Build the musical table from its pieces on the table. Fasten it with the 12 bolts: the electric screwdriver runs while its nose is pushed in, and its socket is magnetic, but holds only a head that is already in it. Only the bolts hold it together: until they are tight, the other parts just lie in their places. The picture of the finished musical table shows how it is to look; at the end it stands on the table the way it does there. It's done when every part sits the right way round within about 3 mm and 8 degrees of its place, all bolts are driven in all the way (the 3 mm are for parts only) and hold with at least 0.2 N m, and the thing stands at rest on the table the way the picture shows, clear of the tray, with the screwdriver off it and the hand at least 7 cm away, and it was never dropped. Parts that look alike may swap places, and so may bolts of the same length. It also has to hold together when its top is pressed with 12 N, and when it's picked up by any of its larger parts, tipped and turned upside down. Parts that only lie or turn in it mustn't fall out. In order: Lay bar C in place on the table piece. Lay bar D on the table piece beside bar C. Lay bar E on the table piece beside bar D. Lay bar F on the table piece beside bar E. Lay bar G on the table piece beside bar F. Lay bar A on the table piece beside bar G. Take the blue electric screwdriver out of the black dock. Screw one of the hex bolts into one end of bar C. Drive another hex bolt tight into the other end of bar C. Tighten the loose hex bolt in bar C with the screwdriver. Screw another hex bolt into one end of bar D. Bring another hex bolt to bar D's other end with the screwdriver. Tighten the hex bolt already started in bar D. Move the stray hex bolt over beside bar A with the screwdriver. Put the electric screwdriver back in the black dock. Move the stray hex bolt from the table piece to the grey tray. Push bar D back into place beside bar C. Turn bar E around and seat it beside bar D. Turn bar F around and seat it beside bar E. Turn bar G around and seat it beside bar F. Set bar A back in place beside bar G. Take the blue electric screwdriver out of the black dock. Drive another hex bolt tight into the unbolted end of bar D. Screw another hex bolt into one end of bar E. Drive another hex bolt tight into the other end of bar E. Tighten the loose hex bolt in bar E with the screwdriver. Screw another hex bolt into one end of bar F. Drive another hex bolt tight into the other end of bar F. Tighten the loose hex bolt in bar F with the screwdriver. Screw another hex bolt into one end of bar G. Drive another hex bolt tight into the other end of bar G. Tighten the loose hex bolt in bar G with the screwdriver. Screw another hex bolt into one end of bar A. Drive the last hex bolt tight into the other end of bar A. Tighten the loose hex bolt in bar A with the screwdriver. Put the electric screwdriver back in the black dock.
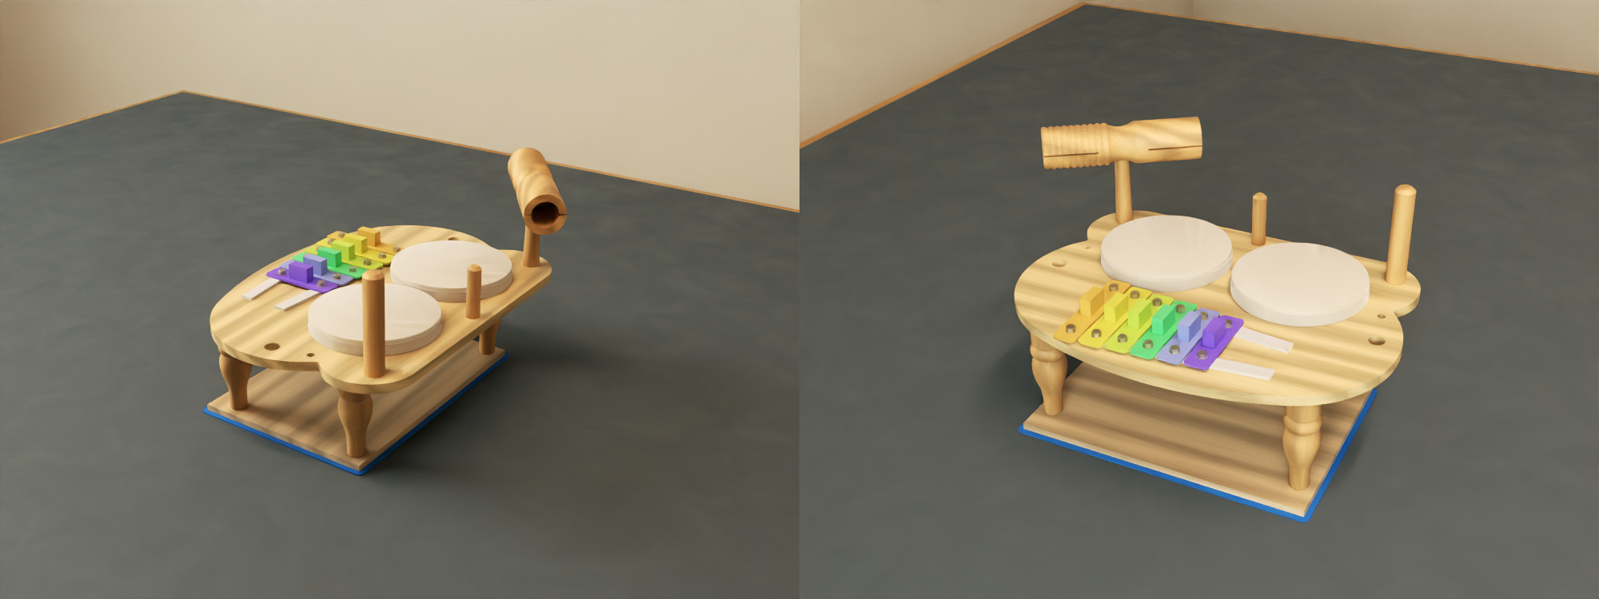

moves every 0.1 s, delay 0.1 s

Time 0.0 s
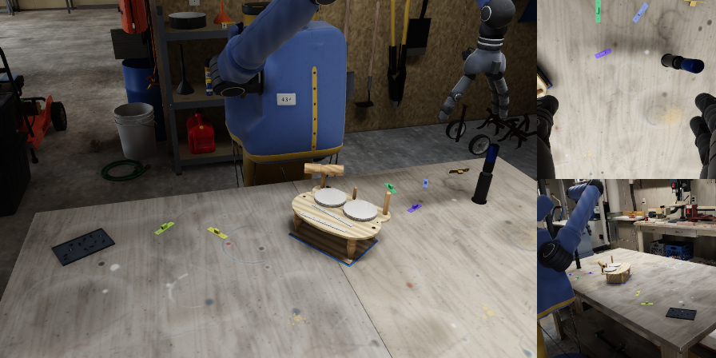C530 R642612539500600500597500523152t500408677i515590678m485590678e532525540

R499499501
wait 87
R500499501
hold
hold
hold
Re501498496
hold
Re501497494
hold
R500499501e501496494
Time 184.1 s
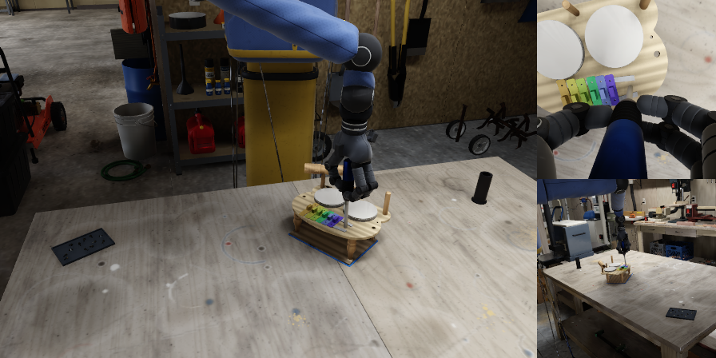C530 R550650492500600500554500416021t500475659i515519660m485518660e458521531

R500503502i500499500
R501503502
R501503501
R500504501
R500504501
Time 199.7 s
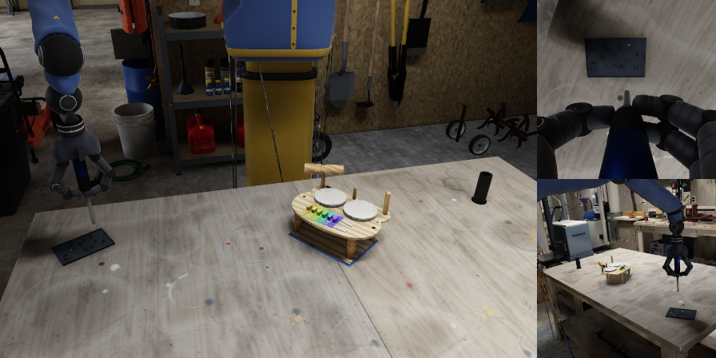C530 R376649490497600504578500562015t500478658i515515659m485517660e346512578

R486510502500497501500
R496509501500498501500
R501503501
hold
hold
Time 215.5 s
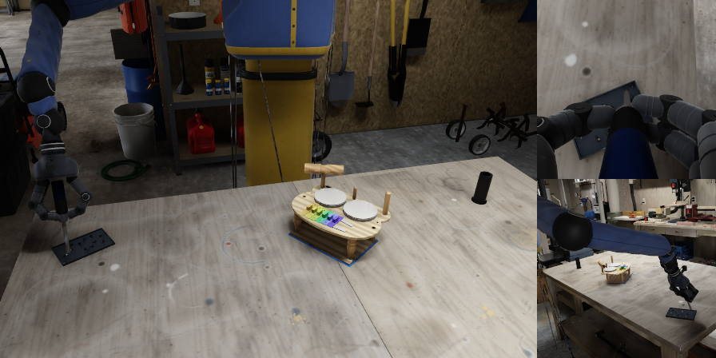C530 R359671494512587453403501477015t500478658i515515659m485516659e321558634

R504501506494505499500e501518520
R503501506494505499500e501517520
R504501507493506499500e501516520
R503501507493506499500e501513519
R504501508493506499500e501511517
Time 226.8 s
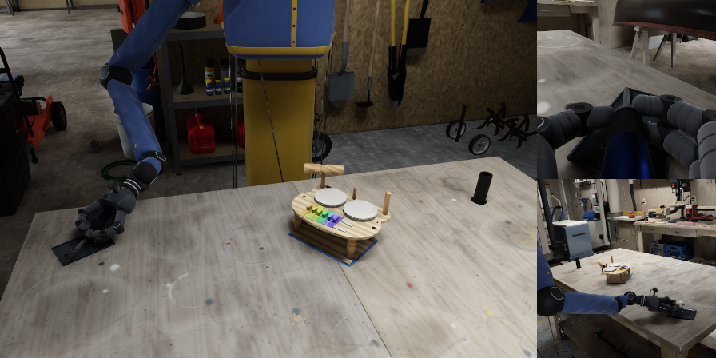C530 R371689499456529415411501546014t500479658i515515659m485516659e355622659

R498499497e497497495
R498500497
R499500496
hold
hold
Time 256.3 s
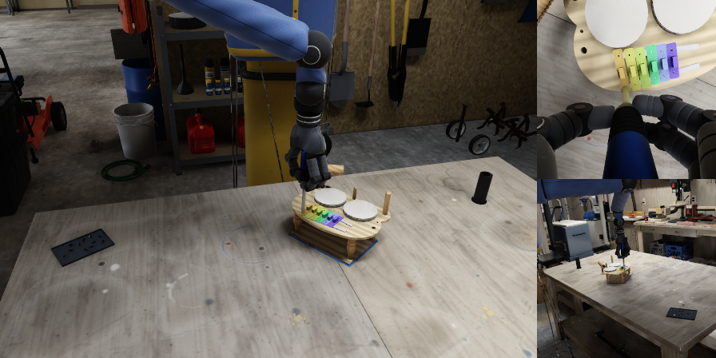C530 R523650506499600500554500416014t500479658i515515659m485515659e429520532

hold
hold
hold
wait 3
R501497501
R499489501
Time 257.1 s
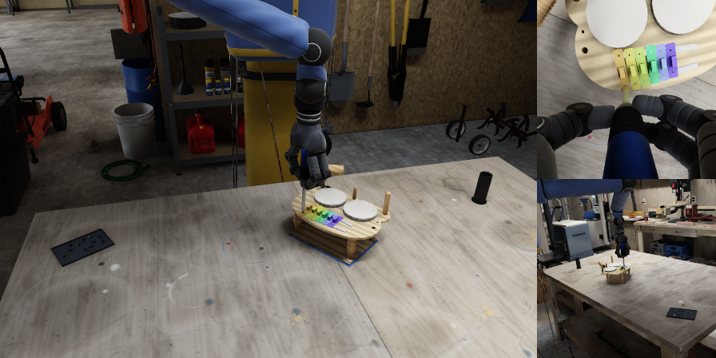C530 R523649506499600500554500416014t500479658i515515659m485515659e429520532

R495480500
R480480499500502500500e481487504
R465485498500504500500
R457494497500506500500
R454501496500507500500e462501510
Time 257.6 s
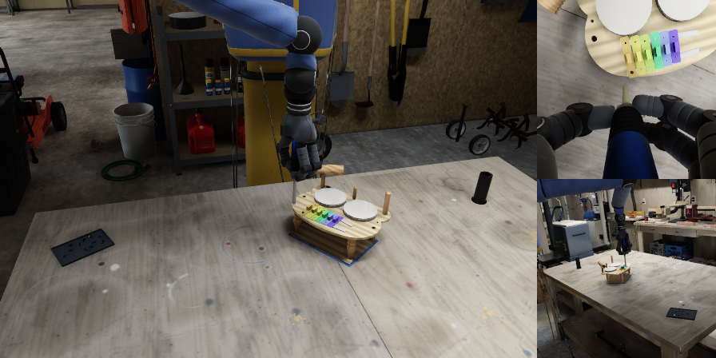C530 R512642505499600499550500414014t500479658i515515659m485515659e416515536

R454504496500508501500
R454504497500508501500
R453505497500509500500e461505514
R453506496499509500500
R452506495499510501500
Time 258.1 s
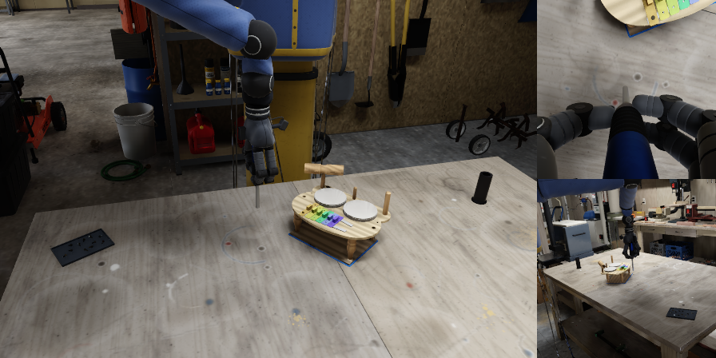C530 R489645502499600500538500407014t500479658i515515659m485515659e399516541

R452506496500511501500e466505517
R453502494499511500500
R455503495499511500500i500486492e469503517
R455503494500511501500
R454504494500511501500
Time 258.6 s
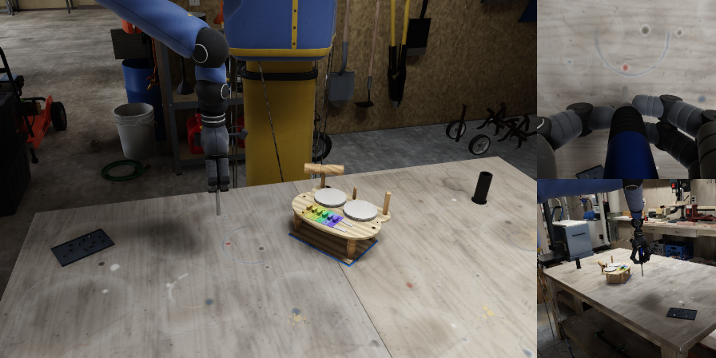C530 R462649499499600499518499402014t500479658i515515659m485515659e379517551

R453504497499512500500e470506520
R452502497499512500500
R452504498499512500500
R453506498500512501500e476506519
R453503498499512501500
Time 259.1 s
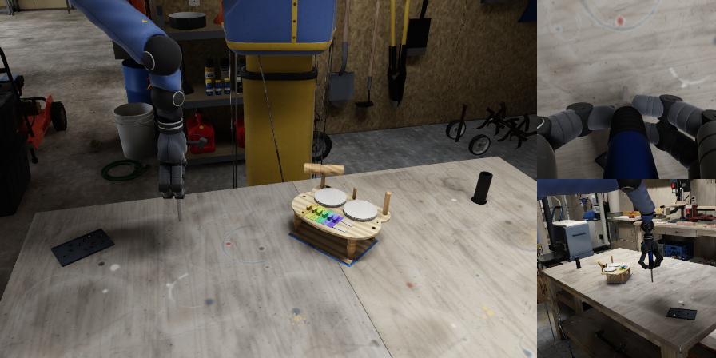C530 R435652497498600499496499400014t500479658i515515659m485515659e363519562

R453502498499511500500
R452501497499511500500e479502520
R452504497500511501500
R453503496499511501500
R452505496499511500500
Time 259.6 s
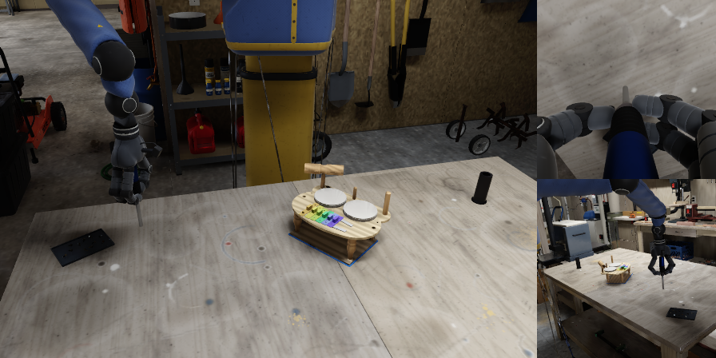C530 R409655494498600499474498403014t500479658i515515659m485515659e351520573

R452502494499510500500e487503514
R454502495500509500500
R455502495500509501500
R454503496499508501500
R454504497499508500500e492505508
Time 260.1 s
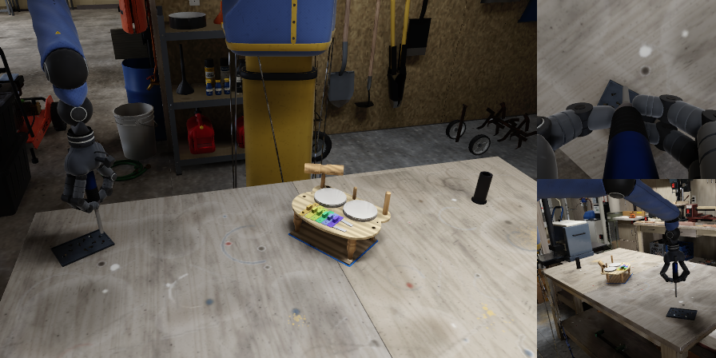C530 R382658491498600499456498410014t500479658i515515659m485515659e344523581

R455505497499507500500
R462504497499505501500
R468504498500504501500
R479509499500503501500
R490510500
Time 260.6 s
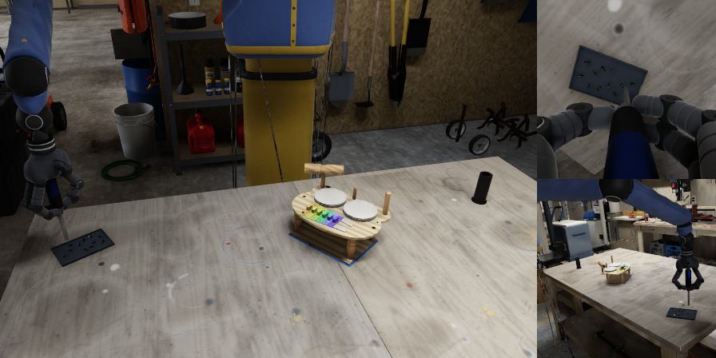C530 R357663489498600499446498416014t500479658i515515659m485515659e340526585

R497506501
hold
hold
hold
hold
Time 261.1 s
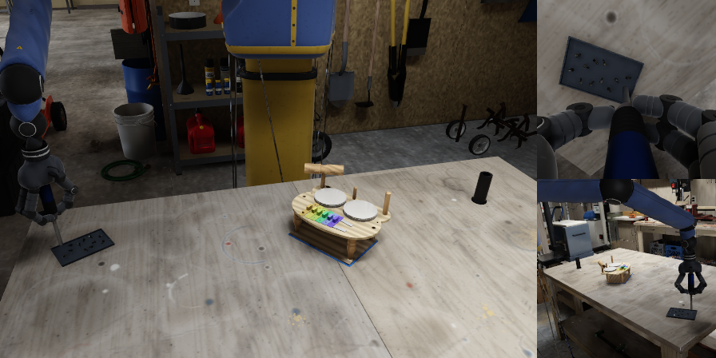C530 R355666489497600499445498416014t500479658i515515659m485515659e341527585

hold
hold
hold
Rm500487493
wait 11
R502498501
R504500500
R504502499
R503503498
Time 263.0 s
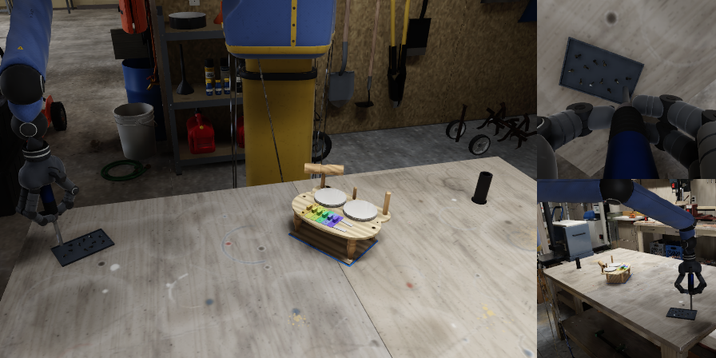C530 R356666489497600499445497416014t500479658i515515659m485515659e341528585

R503502498
R504502498
R503501499
R503501499
R503501499
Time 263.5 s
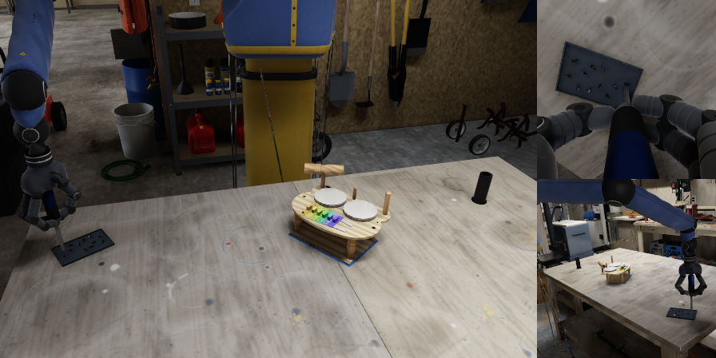C530 R357669487497600499445498416014t500479658i515515659m485515659e343529583

R503501500
R502501500
R502501501
R502500501
R501500501
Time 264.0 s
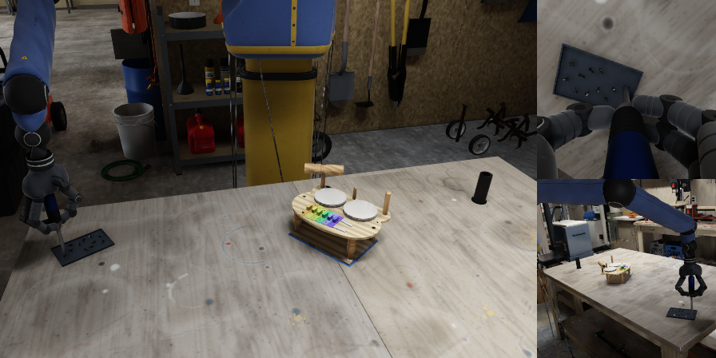C530 R358671486497600499445498416014t500479658i515515659m485515659e344531582

R501500501
R501500502
hold
R501499501
hold
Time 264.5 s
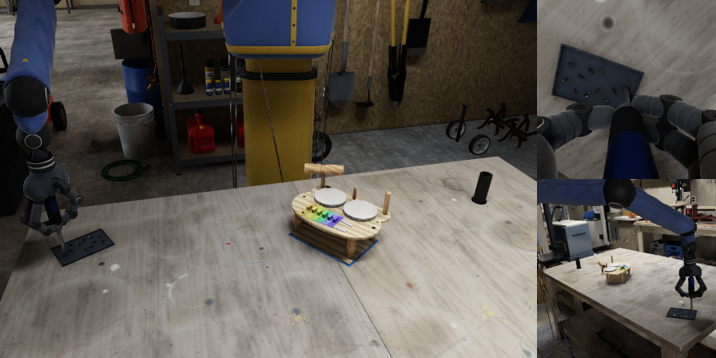C530 R358672486497600499445497416014t500479658i515515659m485515659e344532582

R501499501
R501499501
R501497501
hold
hold
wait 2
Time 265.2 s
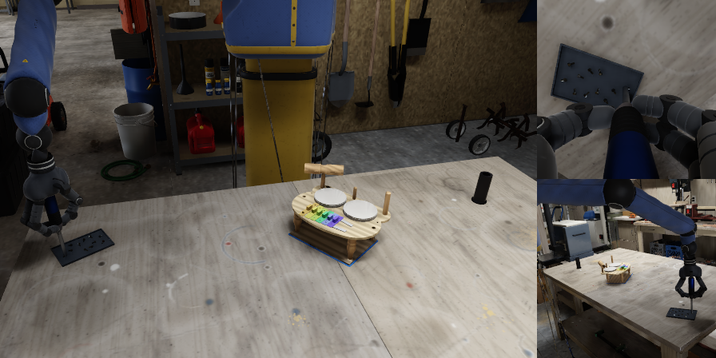C530 R358673486497600499445497416014t500479658i515515659m485515659e344532582

hold
Ri500486491
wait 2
R501498501
R501499501
R502499500500499500500
R504499499500497500500
R505499497500492500500
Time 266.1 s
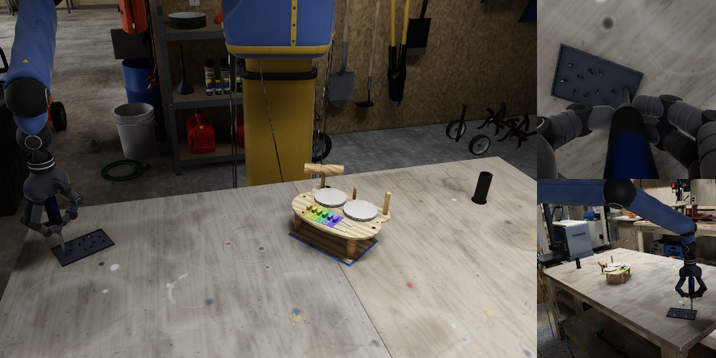C530 R358673486497600499446498416014t500479658i515515659m485515659e344532581

R504499496500488499500
R505499496500485499500
R505500497499482500500m500487494
R506499495499482500500
R506498493500485500500
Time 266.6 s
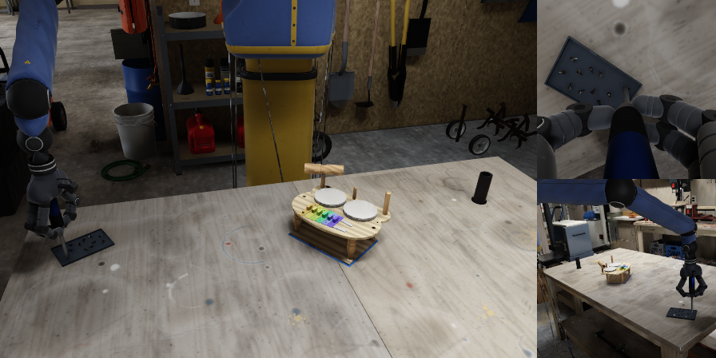C530 R360673484498600498471498404014t500479658i515515659m485515659e346531579

R504498493500491500500e510500489
R500498494
R498498495
R499498497
R499498499
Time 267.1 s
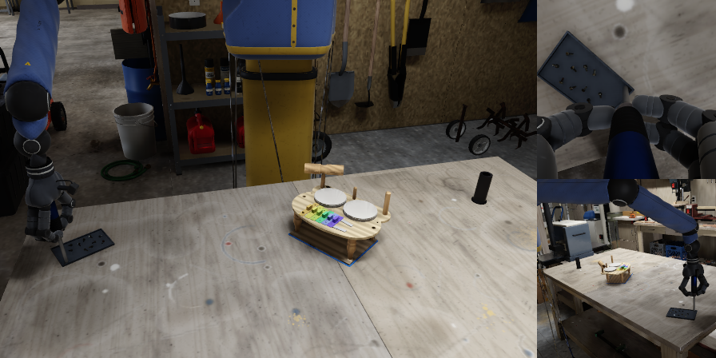C530 R361673480499600498482498402014t500479658i515515659m485515659e349530576

R499498499
hold
hold
hold
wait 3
R501497502499501500500
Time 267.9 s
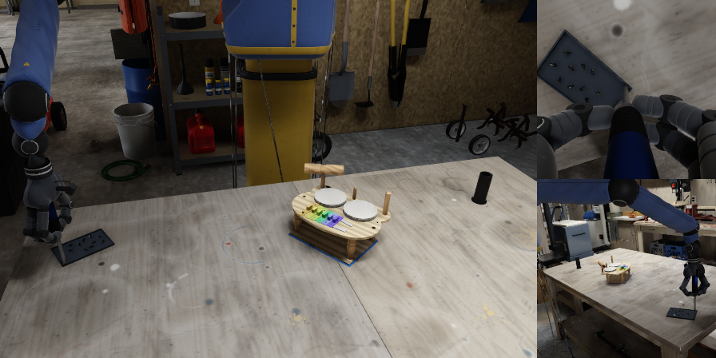C530 R360673479499600498481498402014t500479658i515515659m485515659e349530575

R501492503499504500500
R501489503500508500500
R503490504500515500500
R503494505500520500500
R502497505500523500500e502507499
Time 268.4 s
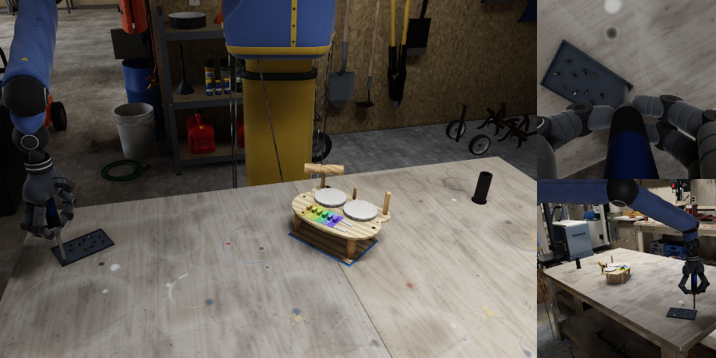C530 R360670480498600498464497407014t500479658i515515659m485515659e347530577

R502497504500525500500
R502496504500526500500
R501498506500525500500
R499497507497523497500
R498498512493521495500e480507525
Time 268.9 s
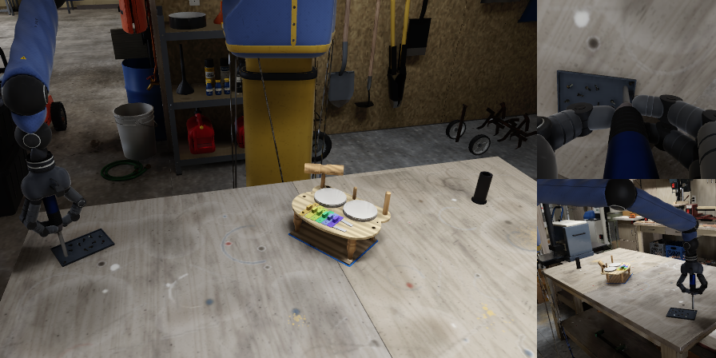C530 R361670482499600498426498433014t500479658i515515659m485515659e346533580

R495499517488519492500
R496499517486516491500t500516491
R498500514489511494500e475514540
R501498507493506496500e486516527
R503499505494505497500e490521524
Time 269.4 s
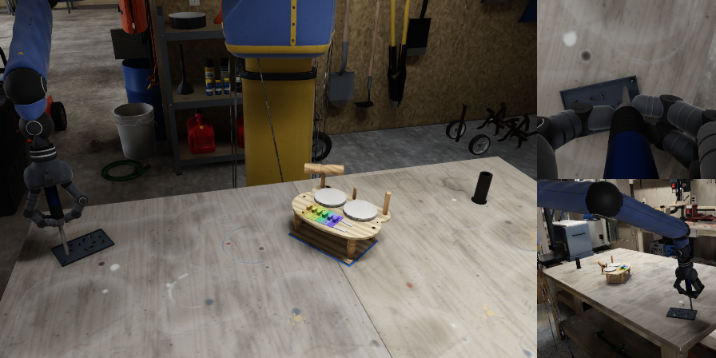C530 R359671488507598479409497458014t500479658i515515659m485515659e331537601

R501499506494505497500e490523526
R500501508494505497500e491526527
R500498508494505498500e493526527
R501498507494505498500e495524525
R503500506495505498500e497524523
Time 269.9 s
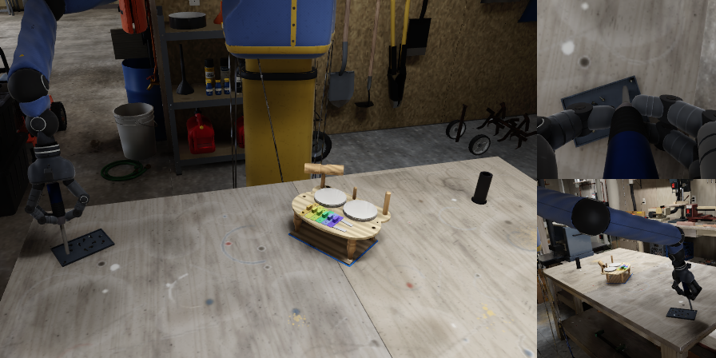C530 R359671491508595468405498468014t500479658i515515659m485515659e326548616

R502500506495505498500m500487493e497524523
R502501506494504499500e498522523
R501501507494504499500e498522523
R502500507494505498500e499520522
R502500506495505498500e500520521
